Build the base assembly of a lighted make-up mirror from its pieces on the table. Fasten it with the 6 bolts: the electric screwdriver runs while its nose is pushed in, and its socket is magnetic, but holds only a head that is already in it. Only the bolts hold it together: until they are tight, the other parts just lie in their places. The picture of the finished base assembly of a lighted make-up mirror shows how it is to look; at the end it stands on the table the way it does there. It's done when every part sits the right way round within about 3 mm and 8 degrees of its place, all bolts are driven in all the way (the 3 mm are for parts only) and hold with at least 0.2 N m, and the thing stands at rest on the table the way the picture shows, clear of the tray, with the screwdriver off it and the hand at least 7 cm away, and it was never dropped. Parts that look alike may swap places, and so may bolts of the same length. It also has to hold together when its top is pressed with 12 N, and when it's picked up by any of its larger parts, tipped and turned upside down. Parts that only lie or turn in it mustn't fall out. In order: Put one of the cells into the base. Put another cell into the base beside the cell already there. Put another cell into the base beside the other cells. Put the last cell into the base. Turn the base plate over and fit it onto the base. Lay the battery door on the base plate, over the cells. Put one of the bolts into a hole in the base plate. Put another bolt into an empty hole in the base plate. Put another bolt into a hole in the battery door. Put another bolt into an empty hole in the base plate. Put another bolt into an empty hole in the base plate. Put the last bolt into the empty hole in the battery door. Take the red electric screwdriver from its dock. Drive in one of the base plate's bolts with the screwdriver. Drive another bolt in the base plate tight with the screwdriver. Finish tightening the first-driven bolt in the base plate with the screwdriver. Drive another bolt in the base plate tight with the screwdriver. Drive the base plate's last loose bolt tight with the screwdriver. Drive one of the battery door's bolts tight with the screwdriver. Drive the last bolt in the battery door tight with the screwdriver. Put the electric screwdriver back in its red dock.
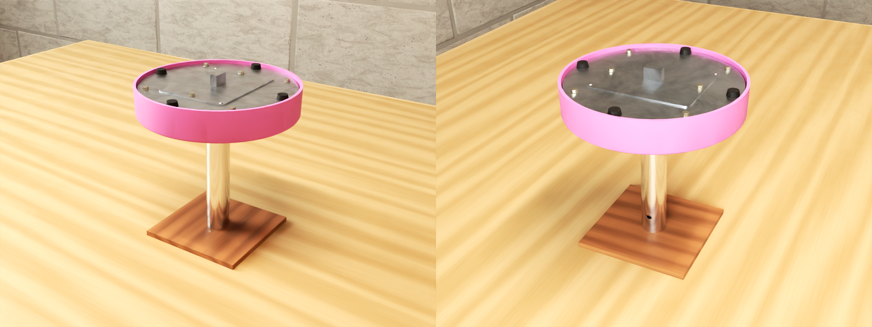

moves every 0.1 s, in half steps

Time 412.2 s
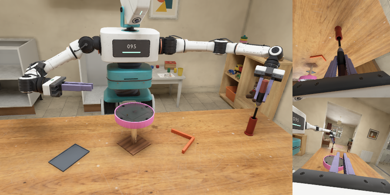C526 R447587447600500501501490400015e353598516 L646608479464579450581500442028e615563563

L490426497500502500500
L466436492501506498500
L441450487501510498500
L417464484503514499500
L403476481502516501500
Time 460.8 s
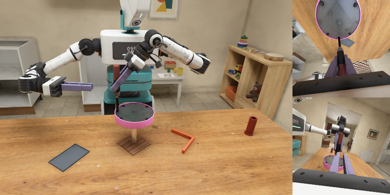C526 R447587447600500501501490400015e353600516 L466589451438578490516500401027e567570491

hold
hold
hold
hold
hold
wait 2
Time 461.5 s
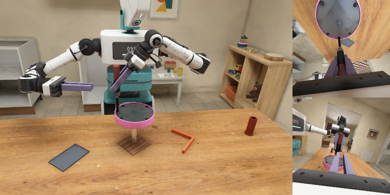C526 R447587447600500501501490400015e353600516 L466589452438578490516500401027e567570491

hold
hold
hold
hold
hold
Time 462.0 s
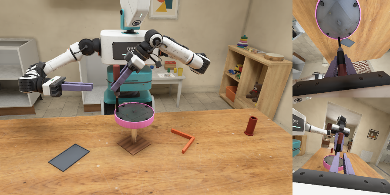C526 R447587447600500501501490400015e353600516 L466589452438578490516500401027e567570491

hold
hold
hold
hold
hold
hold
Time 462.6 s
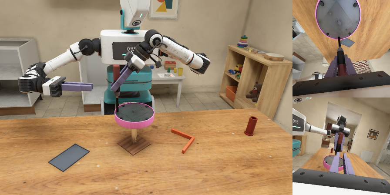C526 R447587447600500501501490400015e353600516 L466589452438578490516500401027e567570491

hold
hold
hold
L500502500
L500486500
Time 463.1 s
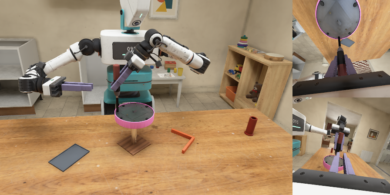C526 R447587447600500501501490400015e353600516 L466588451438578490516500401027e567569490

L501476498
L503464499
L520468502498500499500
L546484501
L567496499
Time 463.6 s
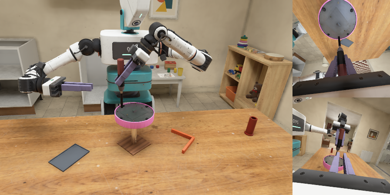C526 R446587447600500501501490400015e353600516 L473582451439579489516499401027e569566491

L578500501
L582500501
L585500500
L584502502e550504533
R500500500 L581500500
